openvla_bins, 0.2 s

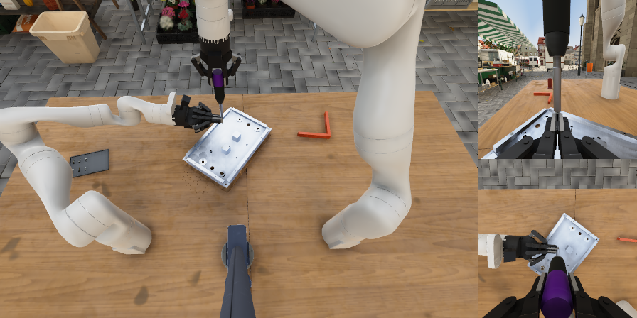R -60 -234 681, -1 48 88, 100 -2 2, 31. L -83 -145 843, 100 8 3, -6 87 -49, 2. Camera 808, 0 -49 -87

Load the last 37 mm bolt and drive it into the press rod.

128 128 128 128 128 128 1 128 125 124 128 128 128 0
